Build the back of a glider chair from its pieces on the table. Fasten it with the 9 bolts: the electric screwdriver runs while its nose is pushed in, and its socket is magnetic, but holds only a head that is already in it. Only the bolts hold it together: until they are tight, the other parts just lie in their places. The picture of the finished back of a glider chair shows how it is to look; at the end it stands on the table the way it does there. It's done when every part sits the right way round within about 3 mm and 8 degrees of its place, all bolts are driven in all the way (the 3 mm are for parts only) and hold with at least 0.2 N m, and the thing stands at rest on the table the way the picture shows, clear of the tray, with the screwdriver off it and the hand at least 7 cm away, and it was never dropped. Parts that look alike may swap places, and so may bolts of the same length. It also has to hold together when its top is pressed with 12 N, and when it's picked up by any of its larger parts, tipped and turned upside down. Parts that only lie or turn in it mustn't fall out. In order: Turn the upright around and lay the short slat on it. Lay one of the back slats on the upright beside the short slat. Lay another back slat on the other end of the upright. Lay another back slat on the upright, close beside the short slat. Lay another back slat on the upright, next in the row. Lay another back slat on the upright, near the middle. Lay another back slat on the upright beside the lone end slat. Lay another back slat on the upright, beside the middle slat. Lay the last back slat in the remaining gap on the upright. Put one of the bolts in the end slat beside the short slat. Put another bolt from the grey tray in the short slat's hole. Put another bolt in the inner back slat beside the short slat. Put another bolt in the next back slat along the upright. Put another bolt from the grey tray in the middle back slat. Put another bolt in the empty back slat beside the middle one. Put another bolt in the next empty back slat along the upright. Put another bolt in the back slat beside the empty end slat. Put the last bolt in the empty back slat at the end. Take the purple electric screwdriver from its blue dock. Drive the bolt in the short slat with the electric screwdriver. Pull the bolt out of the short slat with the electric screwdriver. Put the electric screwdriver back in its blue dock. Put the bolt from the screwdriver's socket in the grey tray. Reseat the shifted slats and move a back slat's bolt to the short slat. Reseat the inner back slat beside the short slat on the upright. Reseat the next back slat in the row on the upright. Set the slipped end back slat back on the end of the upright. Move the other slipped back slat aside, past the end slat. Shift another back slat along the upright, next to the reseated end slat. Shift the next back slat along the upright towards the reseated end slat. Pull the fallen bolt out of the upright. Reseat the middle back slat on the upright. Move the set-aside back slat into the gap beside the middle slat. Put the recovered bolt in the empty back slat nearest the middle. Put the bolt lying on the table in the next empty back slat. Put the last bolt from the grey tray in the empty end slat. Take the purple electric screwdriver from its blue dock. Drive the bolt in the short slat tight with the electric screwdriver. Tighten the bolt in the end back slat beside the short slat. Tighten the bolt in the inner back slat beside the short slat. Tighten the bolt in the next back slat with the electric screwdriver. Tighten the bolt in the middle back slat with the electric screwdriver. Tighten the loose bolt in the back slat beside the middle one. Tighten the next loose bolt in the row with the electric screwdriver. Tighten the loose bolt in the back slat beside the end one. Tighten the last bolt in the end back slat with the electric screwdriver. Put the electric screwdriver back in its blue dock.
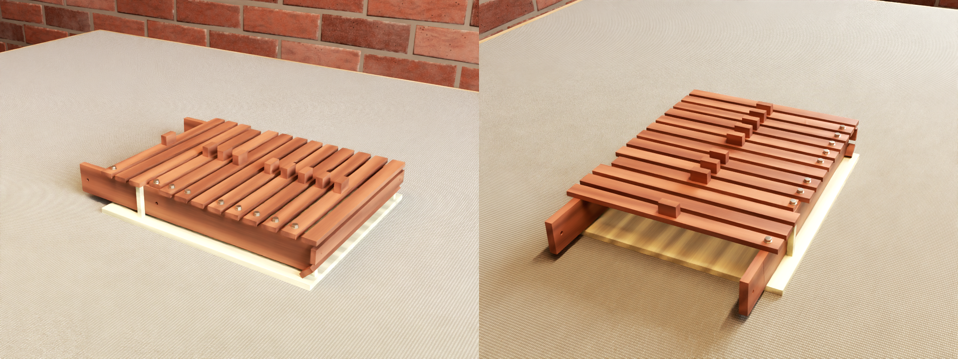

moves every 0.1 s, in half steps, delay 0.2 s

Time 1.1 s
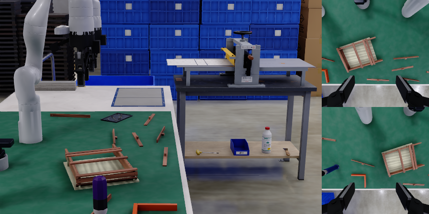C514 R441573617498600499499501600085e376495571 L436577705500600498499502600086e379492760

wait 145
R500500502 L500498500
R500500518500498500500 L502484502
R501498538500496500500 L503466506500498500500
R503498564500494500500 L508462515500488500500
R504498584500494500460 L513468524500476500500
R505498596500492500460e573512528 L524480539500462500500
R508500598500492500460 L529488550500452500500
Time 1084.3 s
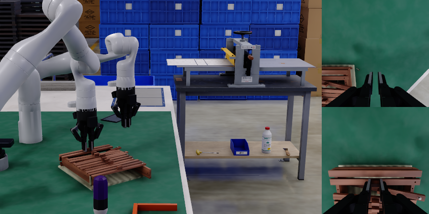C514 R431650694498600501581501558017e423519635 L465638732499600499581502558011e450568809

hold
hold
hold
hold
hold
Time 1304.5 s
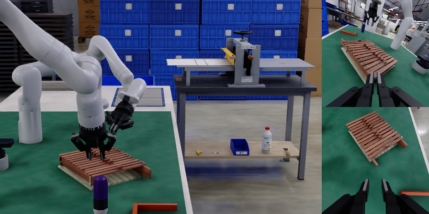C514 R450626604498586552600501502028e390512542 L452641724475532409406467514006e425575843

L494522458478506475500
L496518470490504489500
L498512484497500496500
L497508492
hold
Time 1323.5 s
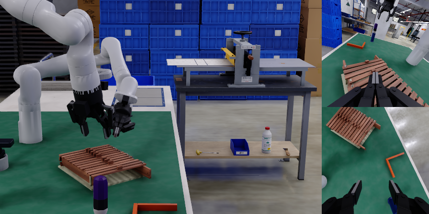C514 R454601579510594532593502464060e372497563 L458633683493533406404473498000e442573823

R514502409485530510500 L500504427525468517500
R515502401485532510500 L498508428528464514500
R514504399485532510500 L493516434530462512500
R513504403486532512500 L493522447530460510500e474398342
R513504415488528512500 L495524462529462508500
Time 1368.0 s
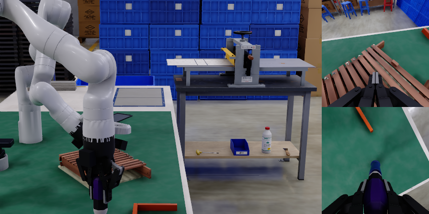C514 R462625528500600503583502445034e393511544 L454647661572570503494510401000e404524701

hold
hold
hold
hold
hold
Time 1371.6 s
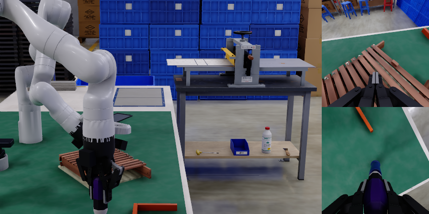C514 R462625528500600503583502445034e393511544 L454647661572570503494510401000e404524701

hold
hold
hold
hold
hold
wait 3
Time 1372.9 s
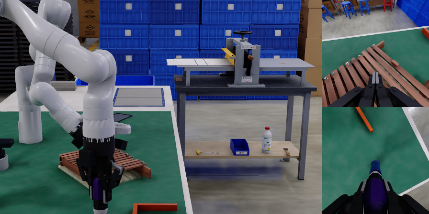C514 R462625528500600503583502445034e393511544 L454647661572570503494510401000e404524701

hold
hold
hold
hold
hold
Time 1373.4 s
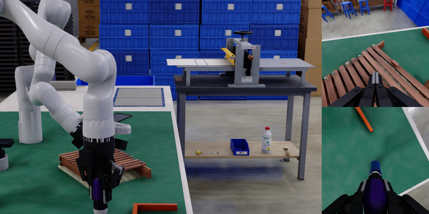C514 R462625528500600503583502445034e393511544 L454647661572570503494510401000e404524701

hold
hold
hold
hold
R500484500
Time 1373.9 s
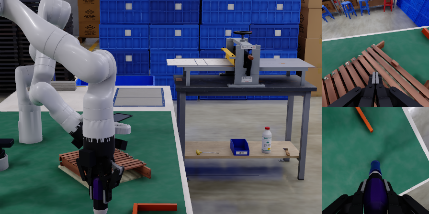C514 R462625528500600503583502445034e393511544 L454647661572570502494510401000e404524701

R500464500
R502436500
R502416498
R501402496
R502398500
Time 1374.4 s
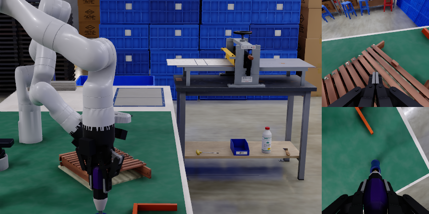C514 R462618528500600503583502445034e391509546 L454647661572570503494510401000e404524701

R501402506
R502404516e491486521
R503422538500502500500
R503448568500506500500
R505476592500506500500
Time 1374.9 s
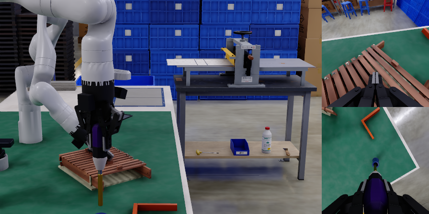C514 R462592529500600503583502445034e388504553 L454647661572570503494510401000e404524701

R506496600500506500500
R506510598502508498500
R506516598504508497500
R505514596502508498500
R508512598502508500500e502492526
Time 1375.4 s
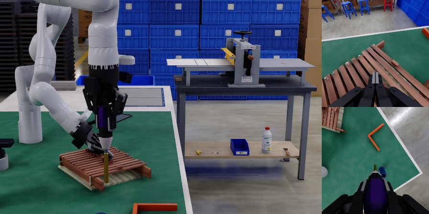C514 R463587554501600503579501439034e386499564 L454647661572570503494510401000e404524701

R510508598502508498500
R511510595502508498500
R511510595502506498500
R507512596502506500500
R506512598502508498500
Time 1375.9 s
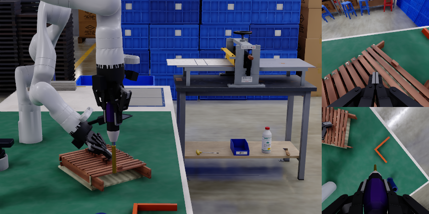C514 R466590578503600504575501434034e386497572 L454647661572570503494510401000e404524701

R506512600502508498500
R506510598502508498500
R506508598502508498500
R508508598504506497500
R507510596502506498500e535508519
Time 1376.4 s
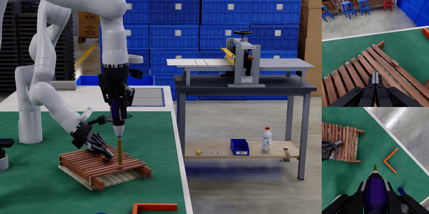C514 R467594607504600505569501428034e391496580 L454647661572570503494510401000e404524701

R507512594502508498500
R508508598502508498500
R508508598502508498500
R507510596502508498500
R504512598502506498500
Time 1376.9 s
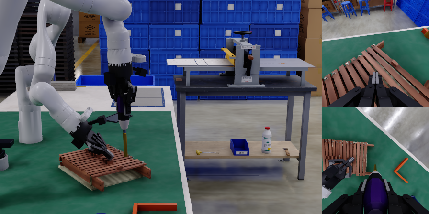C514 R469597633506600506564501423034e401498587 L454647661572570503494510401000e404524701

R504508600502506498500
R504512598502506498500
R507518592
R508526574
R505532554
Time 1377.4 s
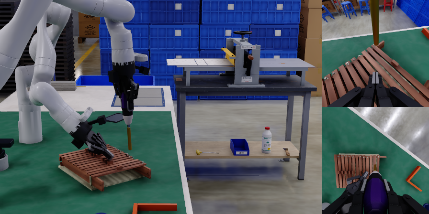C514 R471601659508599506559501419034e411503599 L454647661572570503494510401000e404524701

R504530530
R504524512
R502514500
R502506498
R500500498500502500500
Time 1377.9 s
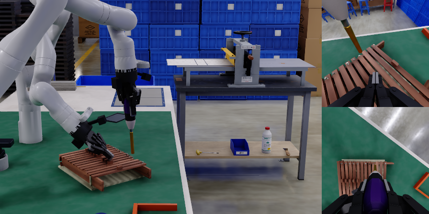C514 R472608669508599506559500419034e418507608 L454647661572570502494510401000e404524701

hold
hold
hold
hold
hold
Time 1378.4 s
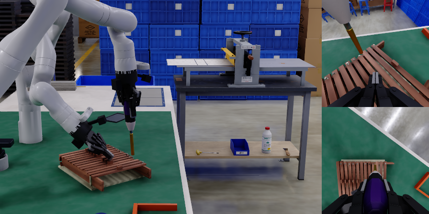C514 R472610669508599507558501419034e419508607 L454647661572570502494510401000e404524701

hold
hold
hold
hold
hold
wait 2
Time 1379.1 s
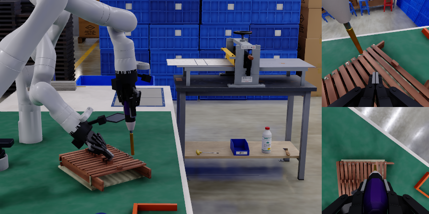C514 R472609669508599507558501419034e418507607 L454647661572570502494510401000e404524701

hold
hold
hold
hold
hold
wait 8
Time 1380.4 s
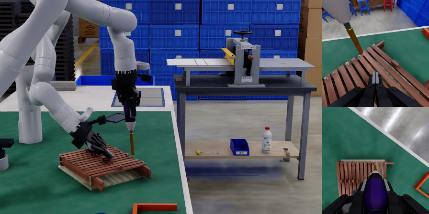C514 R472609669508599507558501419034e419508607 L454647661572570502494510401000e404524701

hold
hold
hold
hold
hold
hold
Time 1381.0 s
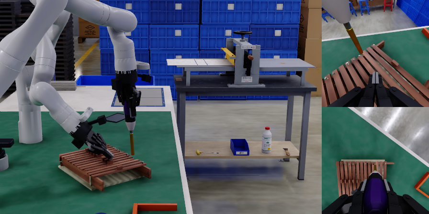C514 R472609669508599507558501419034e419508607 L454647661572570502494510401000e404524701

hold
hold
hold
hold
hold
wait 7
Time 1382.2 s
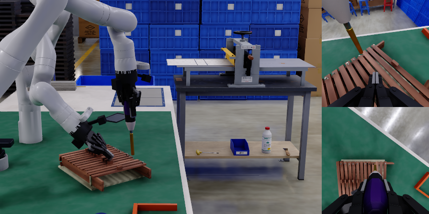C514 R472609669508599507558501419034e419508607 L454647661572570502494510401000e404524701

hold
hold
hold
hold
hold
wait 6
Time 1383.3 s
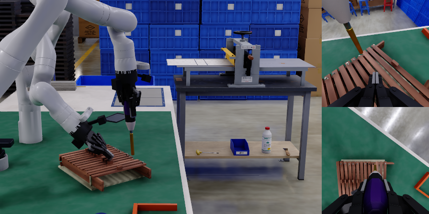C514 R472609669508599507558501419034e419508607 L454647661572570502494510401000e404524701

hold
hold
hold
hold
hold
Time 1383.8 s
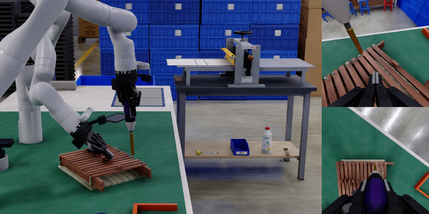C514 R472609669508599507558501419034e419508607 L454647661572570502494510401000e404524701

hold
hold
hold
hold
hold
hold
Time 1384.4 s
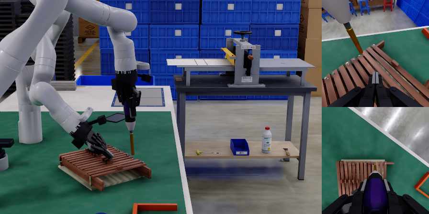C514 R472609669508599507558501419034e419508607 L454647661572570502494510401000e404524701

hold
hold
hold
hold
hold
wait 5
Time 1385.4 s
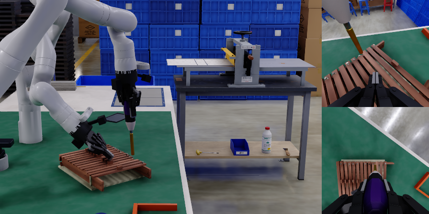C514 R472609669508599507558501419034e419508607 L454647661572570502494510401000e404524701

hold
hold
hold
hold
hold
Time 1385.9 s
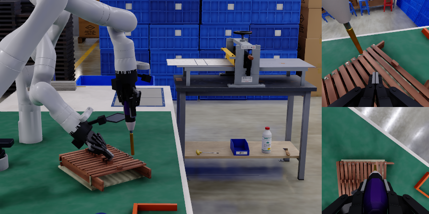C514 R472609669508599507558501419034e419508607 L454647661572570502494510401000e404524701

hold
hold
hold
hold
hold
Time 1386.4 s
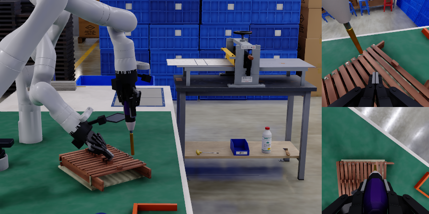C514 R472609669508599507558501419034e419508607 L454647661572570502494510401000e404524701

hold
hold
hold
hold
hold
hold
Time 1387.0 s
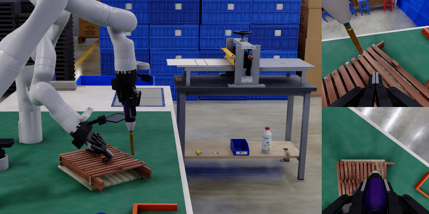C514 R472609669508599507558501419034e419508607 L454647661572570502494510401000e404524701

hold
hold
hold
hold
hold
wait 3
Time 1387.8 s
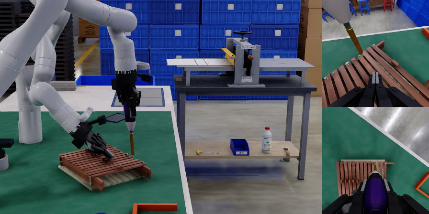C514 R472609669508599507558501419034e419508607 L454647661572570502494510401000e404524701

hold
hold
hold
hold
hold
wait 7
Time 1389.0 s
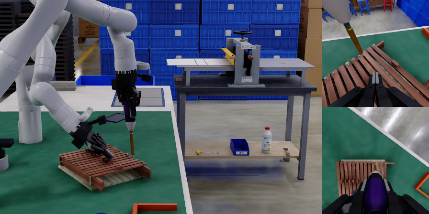C514 R472609669508599507558501419034e419508607 L454647661572570502494510401000e404524701

hold
hold
hold
hold
hold
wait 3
